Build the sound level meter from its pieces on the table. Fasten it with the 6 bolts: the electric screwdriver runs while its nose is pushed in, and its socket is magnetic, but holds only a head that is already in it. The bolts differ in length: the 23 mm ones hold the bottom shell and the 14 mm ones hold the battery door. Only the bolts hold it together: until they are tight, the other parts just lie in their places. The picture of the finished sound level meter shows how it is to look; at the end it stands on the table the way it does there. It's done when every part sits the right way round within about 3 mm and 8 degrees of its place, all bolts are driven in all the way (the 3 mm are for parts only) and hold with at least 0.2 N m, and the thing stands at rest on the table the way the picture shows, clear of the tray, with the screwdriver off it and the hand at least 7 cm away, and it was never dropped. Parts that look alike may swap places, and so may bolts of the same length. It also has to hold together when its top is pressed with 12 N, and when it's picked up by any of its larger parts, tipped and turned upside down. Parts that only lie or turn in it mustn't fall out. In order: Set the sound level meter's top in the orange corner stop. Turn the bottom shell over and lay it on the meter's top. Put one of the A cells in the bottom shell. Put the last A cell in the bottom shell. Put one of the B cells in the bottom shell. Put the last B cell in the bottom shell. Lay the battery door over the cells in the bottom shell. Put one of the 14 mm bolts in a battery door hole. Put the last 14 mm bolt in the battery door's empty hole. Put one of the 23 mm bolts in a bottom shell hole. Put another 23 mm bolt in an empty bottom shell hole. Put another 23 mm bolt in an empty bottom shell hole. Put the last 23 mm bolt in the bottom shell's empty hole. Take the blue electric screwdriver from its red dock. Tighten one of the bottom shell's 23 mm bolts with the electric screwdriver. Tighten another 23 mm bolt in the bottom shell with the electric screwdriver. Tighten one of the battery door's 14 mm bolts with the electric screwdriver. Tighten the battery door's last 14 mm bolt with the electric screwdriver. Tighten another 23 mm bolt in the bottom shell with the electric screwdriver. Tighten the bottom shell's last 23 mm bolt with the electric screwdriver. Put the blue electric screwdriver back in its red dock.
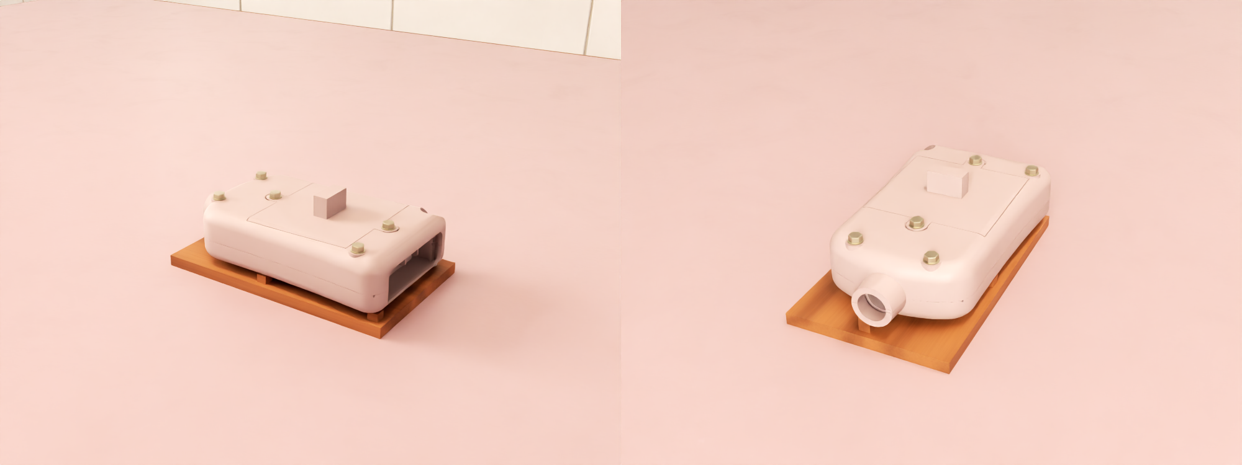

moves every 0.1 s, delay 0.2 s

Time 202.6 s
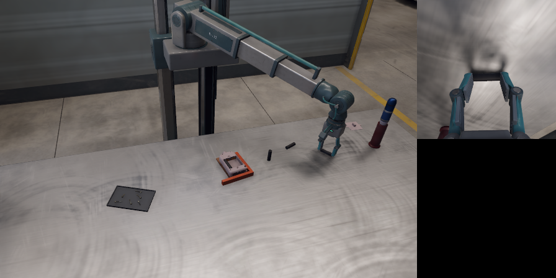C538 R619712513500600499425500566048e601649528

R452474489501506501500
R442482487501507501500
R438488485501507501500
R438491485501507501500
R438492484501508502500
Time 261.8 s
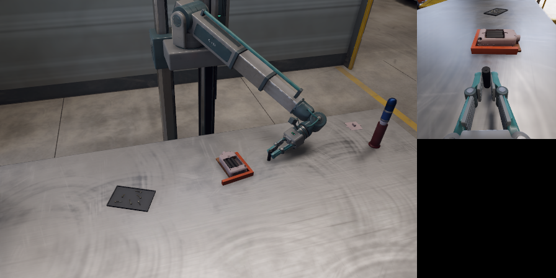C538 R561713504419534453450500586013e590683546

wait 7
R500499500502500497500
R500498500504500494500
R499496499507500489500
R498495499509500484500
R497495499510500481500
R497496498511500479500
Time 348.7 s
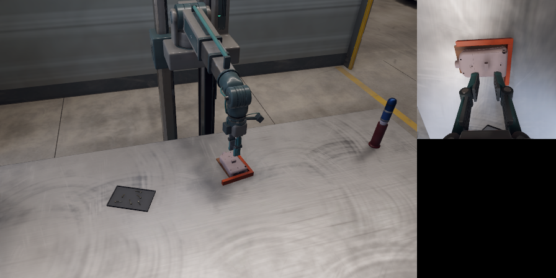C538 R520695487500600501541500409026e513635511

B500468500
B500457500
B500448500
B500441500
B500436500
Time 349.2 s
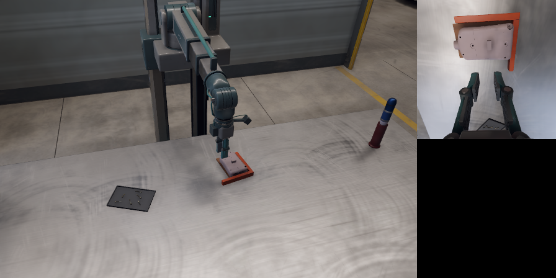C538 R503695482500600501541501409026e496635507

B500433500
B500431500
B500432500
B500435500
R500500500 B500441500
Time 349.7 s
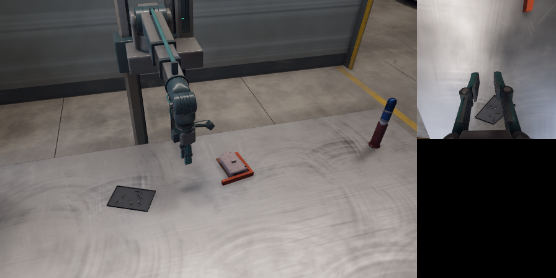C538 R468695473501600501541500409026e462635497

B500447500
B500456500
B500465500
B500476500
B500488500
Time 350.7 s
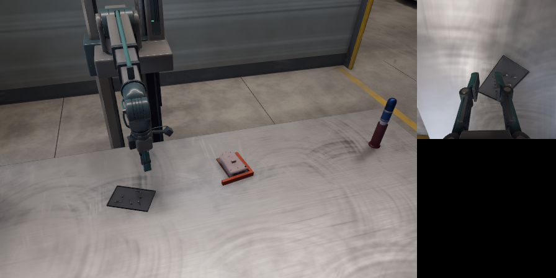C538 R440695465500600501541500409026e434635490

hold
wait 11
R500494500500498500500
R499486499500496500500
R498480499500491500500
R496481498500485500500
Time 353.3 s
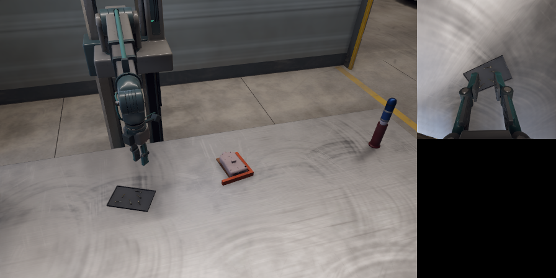C538 R437687462501600501587500450026e431628487

R496501496500476500500
R496501496500476500500
R496501497500476500500
R496501497500476500500
R496502497500476501500
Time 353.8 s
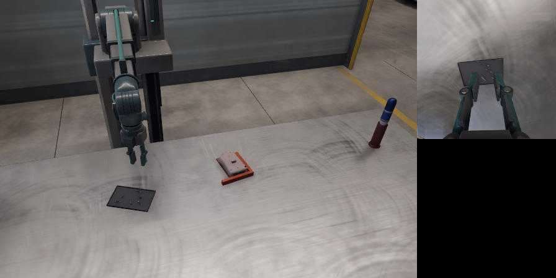C538 R436687460501600501599500484026e429628485

R496502496500476501500
R496503496500476500500
R495503496500476500500
R495503497500476500500
R496502496500476500500
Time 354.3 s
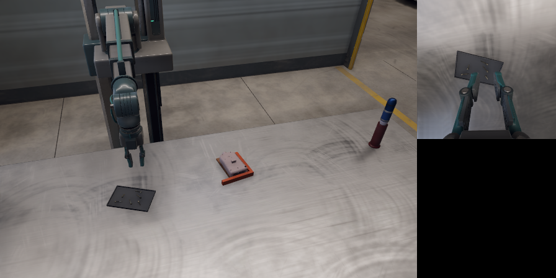C538 R434688459500600501598500521026e428629484

R496502497500476500500
R496502497500476500500
R495503497500476500500
R495502497500476500500
R495502496500476500500
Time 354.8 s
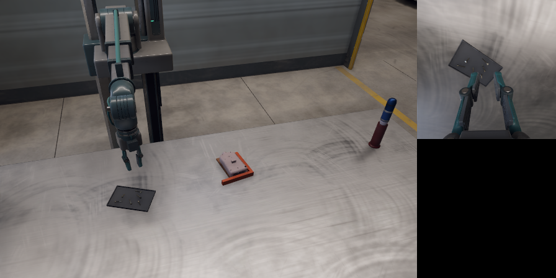C538 R433689458500600501584500554026e426630482

R496502496500476500500
R496502496500476500500
R496502496500476500500
R496502496500476500500
R496503496500476500500
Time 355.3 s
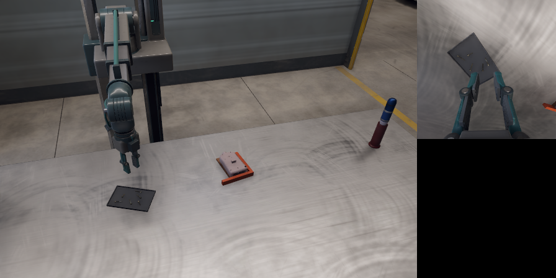C538 R431689456500600501559499581026e425630481

R496503496500476500500
R496502496500476500500
R496502496500476500500
R496502496500476500500
R496502496500476500500
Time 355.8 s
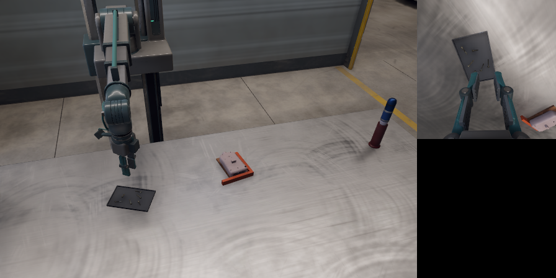C538 R429691455500600501527499596026e423631479

R496502496499476500500
R496502497499476500500
R496502497500476500500
R496502497500476500500
R496502496500476500500
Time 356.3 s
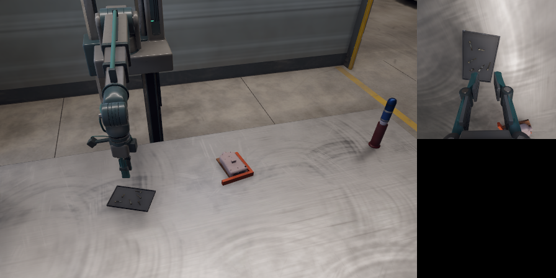C538 R428691453500600500491500600026e422632478

R496503496500477500500
R495503497500477500500
R495503497500477500500
R496503497500477500500
R496504496500478500500
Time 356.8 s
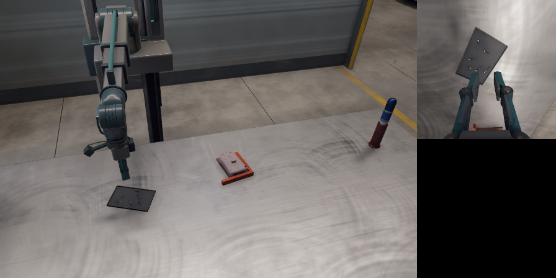C538 R426693452500600500457500590026e420633476

R496504496500478500500
R496505496499479500500
R497505497499479500500
R497506497500480500500
R497506497500480500500
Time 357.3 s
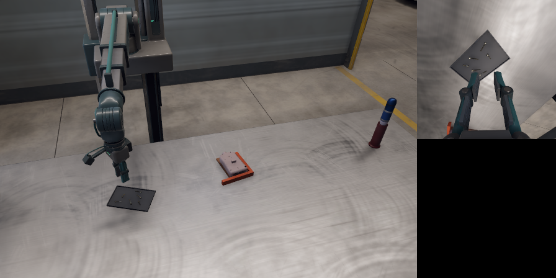C538 R424694451500600500429500571026e419635475

R497507497500480500500
R497507498500480500500
R497508498500481500500
R496509497500482500500
R496511497500482500500
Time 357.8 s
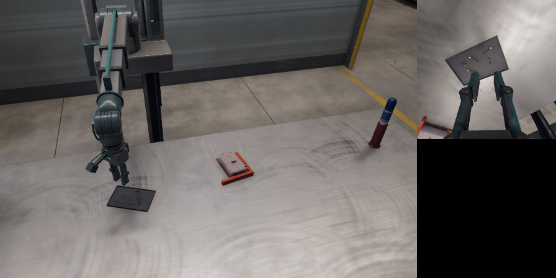C538 R422697450501600500411501546026e418637473

R496513497500482500500
R497516497500483500500
R497520497500484500500
R498523498500487500500
R498527499499491500500
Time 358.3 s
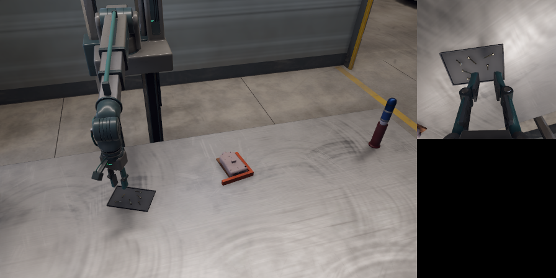C538 R421703449501600500402501521026e417643472

R499523500499495500500
R499514500
hold
R500501500
hold
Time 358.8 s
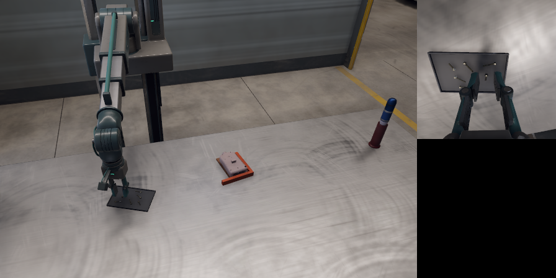C538 R420712448501600499401501511026e416649472

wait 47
R500500500500500500486
R500500500500501500500
hold
R500501501500502500500
R500501501500502500500
R500502501501503500500
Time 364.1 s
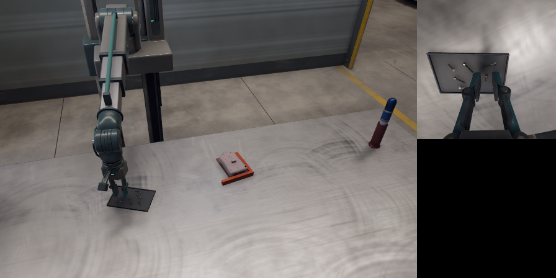C538 R420712448501600499401501512012e416649472

R500501500501503500500
R500502500500503500500
R500502500500502500500
R500502501500502500500
R500501500500503500500
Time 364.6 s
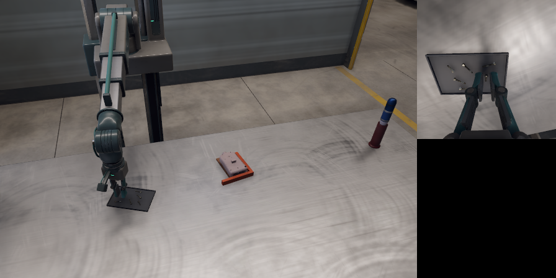C538 R420712448501600500401501516012e416650472

R500501500
R500501500500503500500
R500502501
R500502501500503500500
hold
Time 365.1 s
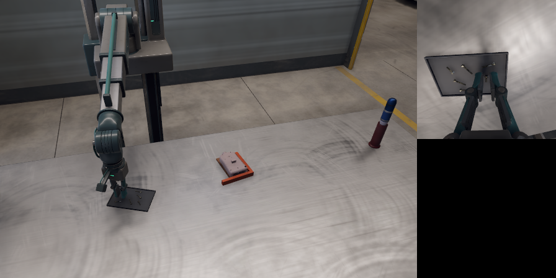C538 R420713448501600500402501519012e416651472

R500501500500503500500
R500501500
R500501500500503500500
R500501501
R500501501500503500500
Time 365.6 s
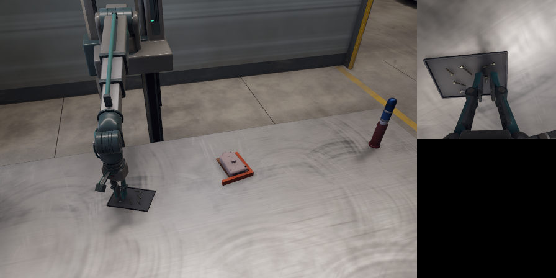C538 R420714449501600500403501523012e416651472

R500502501
R500502501500503500500
hold
R500501500500503500500
R500502500
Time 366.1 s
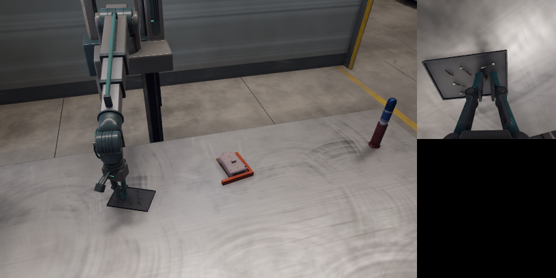C538 R420714449501600500404501527012e416652472

R500504500
R501506500
R501506500
R501506500
R500506500
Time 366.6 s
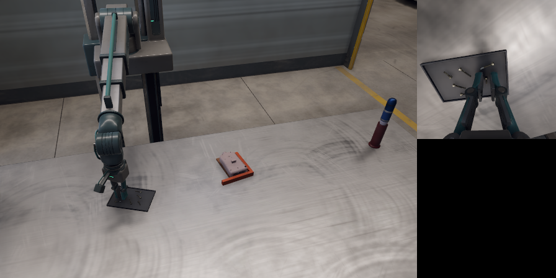C538 R420716449501600500404501529012e417653472

R500505500
R500500500
hold
hold
hold
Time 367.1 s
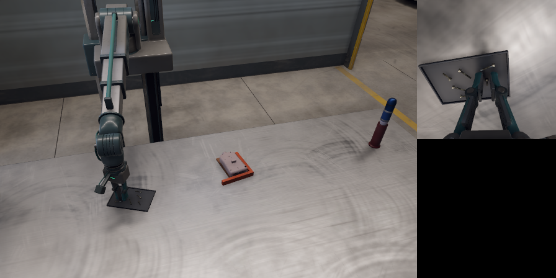C538 R420717449501600500404501529012e417654472

hold
hold
R500500500500500500494
R500500500500500500494
R500500501500500500488
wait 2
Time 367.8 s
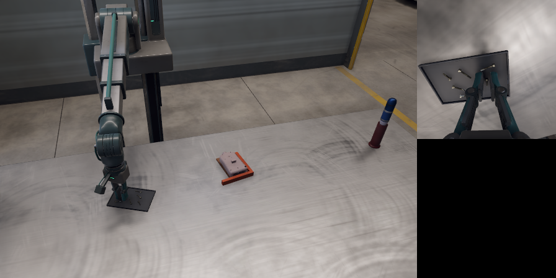C538 R420716449501600500404501529007e417654472

hold
hold
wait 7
R499500503
R499499505500500500515
R499499506500500500505
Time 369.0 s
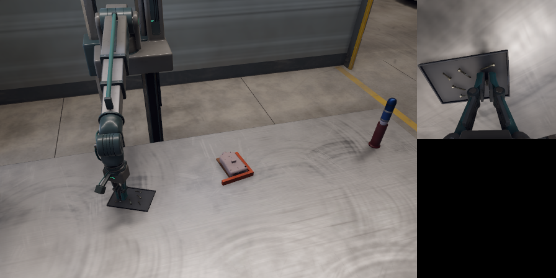C538 R420716449501600500404501529006e417654473

hold
hold
hold
R499500497
R498500494
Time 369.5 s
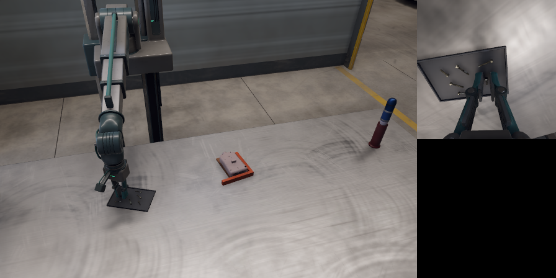C538 R420716451501600500404501529012e416653474

R498500494
hold
hold
R500500500500500500489
hold
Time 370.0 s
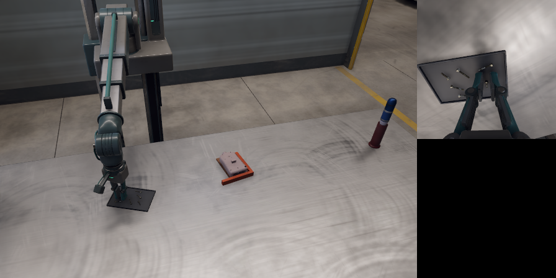C538 R419716449501600500404501529011e416653473

hold
hold
hold
hold
hold
hold
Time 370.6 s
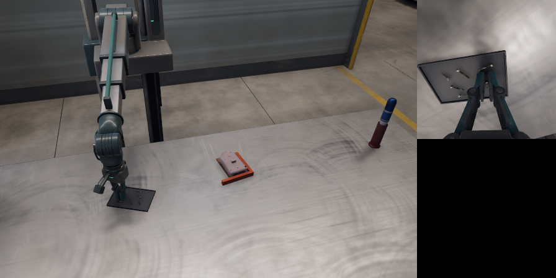C538 R419716449501600500404501529006e416653472

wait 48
R500493500
R500483500
R508472504497500501500
R519466509493500503500
R533469517487500505500
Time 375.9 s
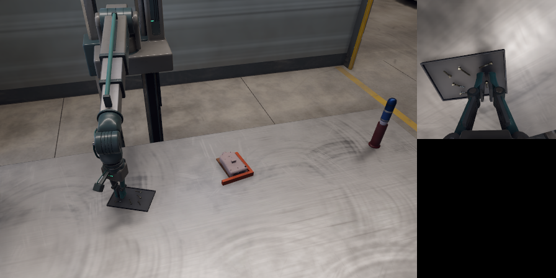C538 R420712449501600499404501529006e416649473

R544476522482499506500
R552484525479499506500
R555489526478499506500
R557492526478499506500
R557492526478499506500
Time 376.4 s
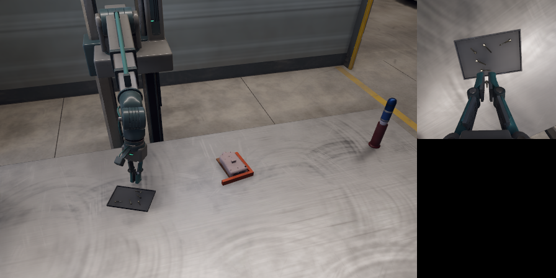C538 R438702458492596475404500528006e435642495

R557492526478499506500
R557493526478500506500
R556494526478500506500
R556494526478499506500
R556494527478499506500
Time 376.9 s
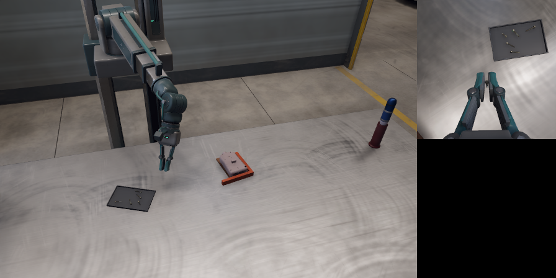C538 R462699470484582445404500528006e459646521

R555494528478499506500
R554493528478499506500
R553492529478499506500
R554491528478499506500
R556492528477500506500
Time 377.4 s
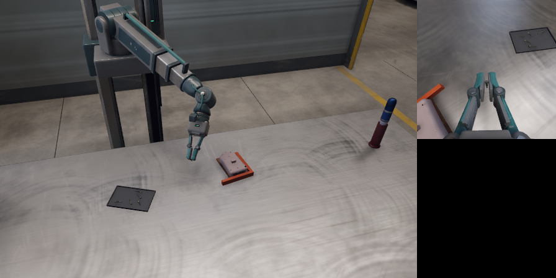C538 R485696481478557421404500527006e481655542

R557494528477500506500
R556498528478499506500
R551506526480499505500
R544516523482499505500
R531525515487500503500
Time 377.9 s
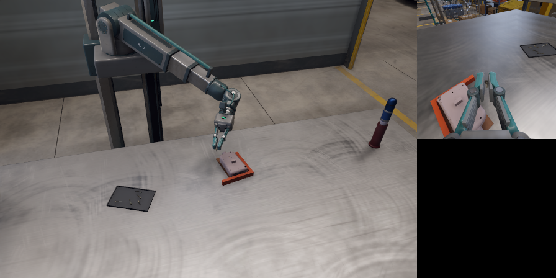C538 R509694493475526407403500526006e503669558

R516529506
R505524500
hold
hold
hold
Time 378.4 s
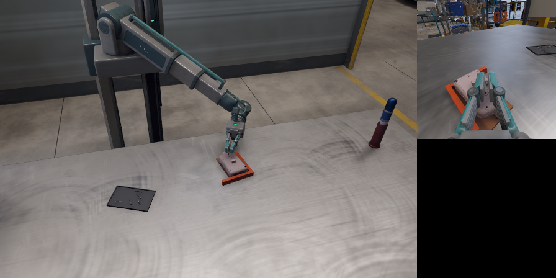C538 R516704497474514404403501526006e512684562

hold
R500500500
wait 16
R501502501
R502504502
R502505502501500499500
R502505502
R502504501
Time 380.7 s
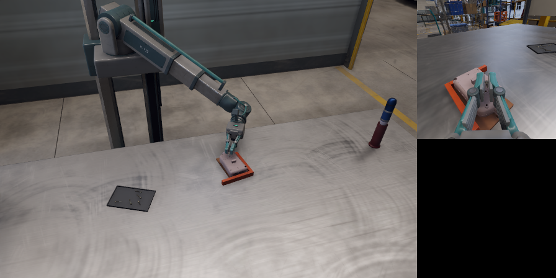C538 R517705497475515404403501526006e512684562

hold
R501502500
R500502500
hold
R500502501
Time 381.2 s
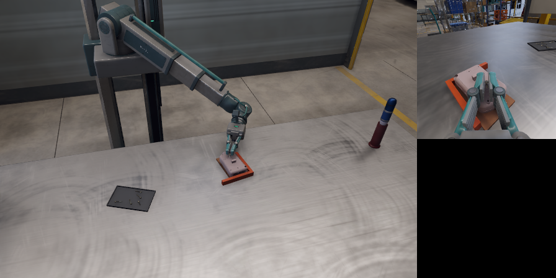C538 R517706498475516405403501526006e513685562

R499502501
hold
R499502499
hold
R500502499
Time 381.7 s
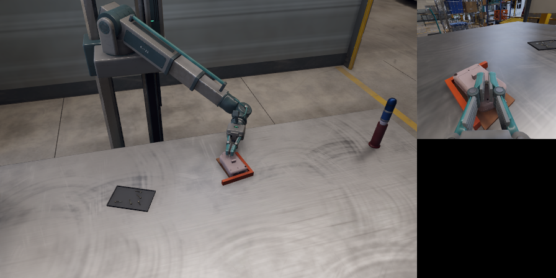C538 R517707498475516405403501526006e512686562

R501502499
hold
R501502500
R501502501
R500502501
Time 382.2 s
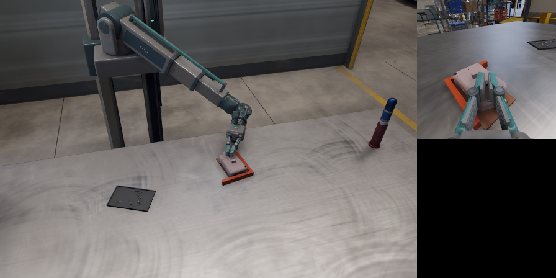C538 R517707497474516405403501526006e513686562

R499502501
hold
R499502500
R499502499
hold
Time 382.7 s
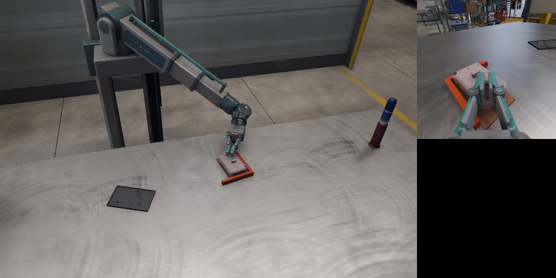C538 R517708498475515404403501526006e513687562

R500502499
hold
R500502500
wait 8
R499502499
R500501499
hold
hold
R500502500
hold
R499502500
hold
hold
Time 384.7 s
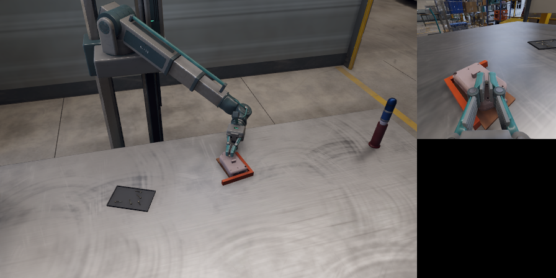C538 R517708498475515404403501526006e513687562

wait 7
R499502499501500500515
R499502499501500500510
hold
R500501500
R501498501
R502492504
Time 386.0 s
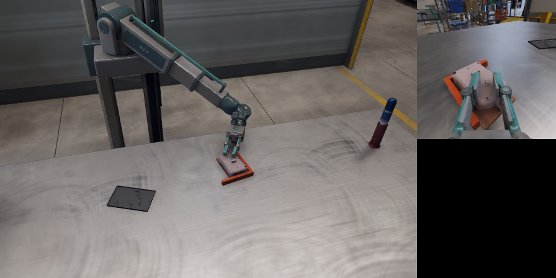C538 R517708497475516405403501526015e512687562

R502489505
R501491504
hold
hold
hold
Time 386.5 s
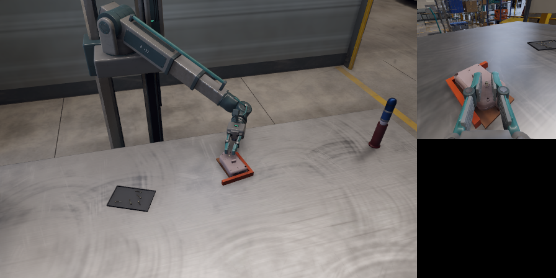C538 R518705499475516405403501526016e513684563

hold
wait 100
R498493499500501499500
R495484498501503499500
R489478494504508498500
R482479489507513498500
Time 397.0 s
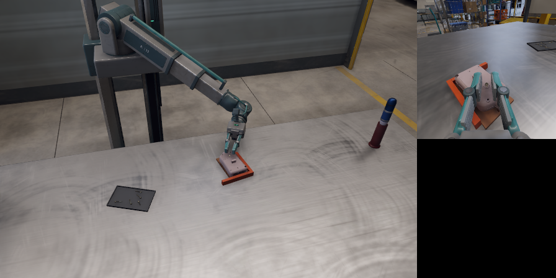C538 R517703498474517405404502527016e513682563

R477484485510517496500
R475490484511519496504
R474494485511520495500
R474497485510520494500
R474498485510521493500
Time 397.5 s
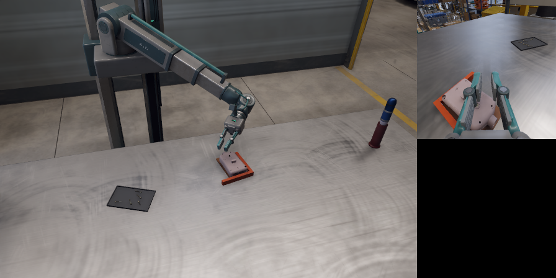C538 R508697493454531417413501549017e515670552

R474499484509521493500
R475500484509520492500
R475501484508520492500
R475501484508520491500
R475501484508520491503
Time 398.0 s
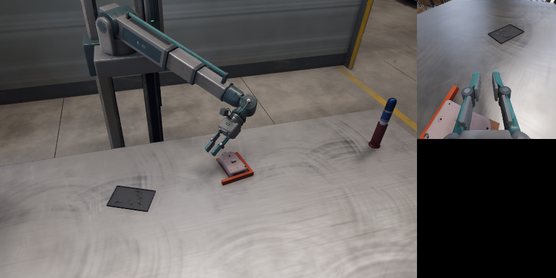C538 R497697486436547439431501573020e514662535

R475502484507520490500
R475502484506520490500
R475502484505520489500
R476501484505521489500
R476501484505521489497
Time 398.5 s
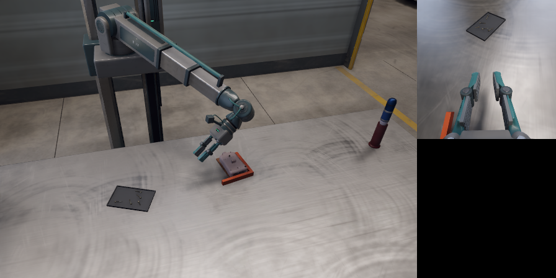C538 R486697480430562465456501590024e509655516

R476502484504520489500
R476502484503520488500
R476503485502520488500
R476502484501520488500
R475502484501520488500
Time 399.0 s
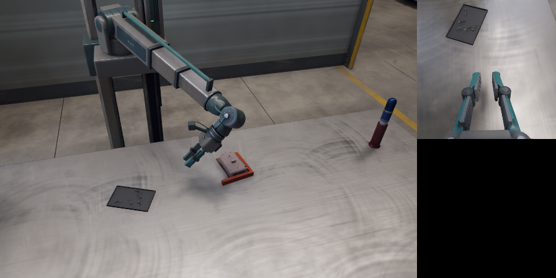C538 R476698473435575490486501599021e498650497

R476501484500520488500
R476501484499520488505
R477502484498520488500
R476502483498520488503
R476502483497520489500
